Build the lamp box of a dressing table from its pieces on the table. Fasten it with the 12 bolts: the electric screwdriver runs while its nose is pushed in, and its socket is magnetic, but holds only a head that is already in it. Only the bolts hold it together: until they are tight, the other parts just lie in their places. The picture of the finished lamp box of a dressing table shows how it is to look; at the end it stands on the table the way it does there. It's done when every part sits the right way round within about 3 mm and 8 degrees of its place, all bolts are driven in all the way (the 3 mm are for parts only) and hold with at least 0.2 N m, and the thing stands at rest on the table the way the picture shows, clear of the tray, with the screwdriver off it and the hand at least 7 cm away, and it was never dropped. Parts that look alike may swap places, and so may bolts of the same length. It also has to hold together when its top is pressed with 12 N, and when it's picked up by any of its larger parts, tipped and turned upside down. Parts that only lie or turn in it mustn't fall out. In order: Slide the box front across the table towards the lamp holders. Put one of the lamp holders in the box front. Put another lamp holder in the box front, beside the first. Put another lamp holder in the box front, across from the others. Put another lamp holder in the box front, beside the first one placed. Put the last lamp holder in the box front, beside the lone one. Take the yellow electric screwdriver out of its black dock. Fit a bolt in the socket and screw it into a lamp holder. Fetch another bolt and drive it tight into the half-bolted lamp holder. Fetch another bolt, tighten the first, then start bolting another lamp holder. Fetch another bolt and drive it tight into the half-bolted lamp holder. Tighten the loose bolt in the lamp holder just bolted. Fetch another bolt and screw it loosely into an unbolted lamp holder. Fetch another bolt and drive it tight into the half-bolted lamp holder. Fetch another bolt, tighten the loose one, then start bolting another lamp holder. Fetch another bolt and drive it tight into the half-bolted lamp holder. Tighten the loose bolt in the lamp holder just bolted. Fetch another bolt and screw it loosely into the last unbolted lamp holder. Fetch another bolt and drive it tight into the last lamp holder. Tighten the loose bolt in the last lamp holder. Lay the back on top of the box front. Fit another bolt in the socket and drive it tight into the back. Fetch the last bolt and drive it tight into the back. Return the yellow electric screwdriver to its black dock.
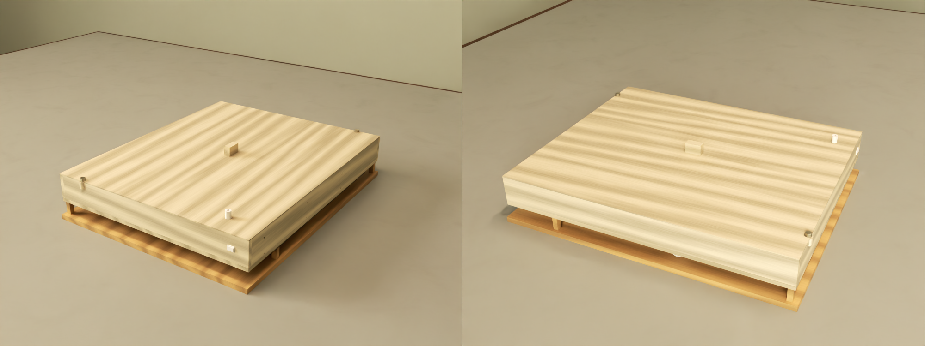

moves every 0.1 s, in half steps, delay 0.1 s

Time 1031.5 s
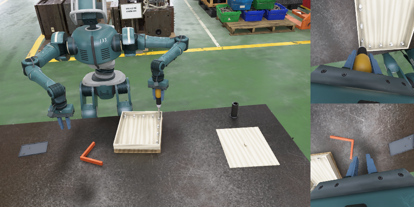C533 R383705525499600503400499495024e334646581 L501711594500600499406500534036e538652660

L497498501
L496498500
hold
L500500500
L503500499
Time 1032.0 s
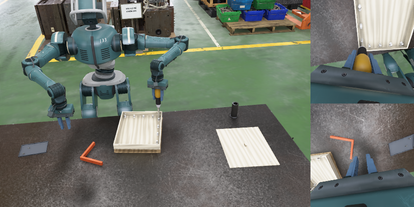C533 R383705525499600503400499495024e334646581 L500711594500600499406500534036e538652660

L504500500
hold
L502498501
hold
L499496502
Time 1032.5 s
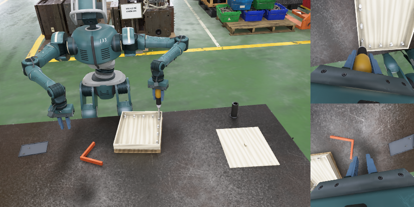C533 R383705525499600503400499495024e334646581 L501712594500600499406500534036e538652660

L496496503
L495498502
L495500502
L496502500
L498502499
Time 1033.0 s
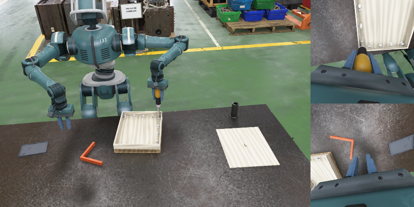C533 R383705525499600503400499495024e334646581 L500712594500600499406500534036e538652660

L500502500
hold
hold
hold
hold
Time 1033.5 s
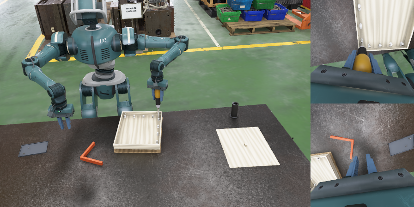C533 R383705525499600503400499495024e334646581 L500712594500600499406500534036e538652660

hold
hold
hold
hold
hold
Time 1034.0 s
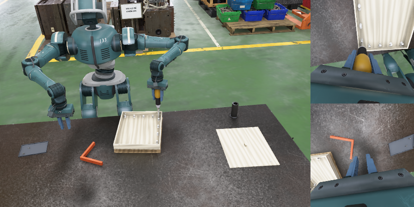C533 R383705525499600503400499495024e334646581 L500712594500600499406500534036e538652660

hold
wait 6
L502498501
hold
L504500500
hold
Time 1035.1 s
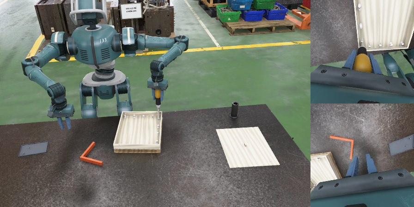C533 R383705525499600503400499495024e334646581 L500712594500600499406500534036e538652660

L501500503
L498500504
L496500503
L496500500
L497500496
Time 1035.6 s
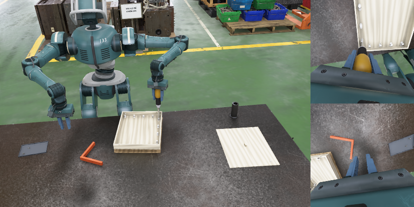C533 R383705525499600503400499495024e334646581 L500712594500600498406501534036e538652661

hold
L502500496
L504500497
L503500499
L502502501
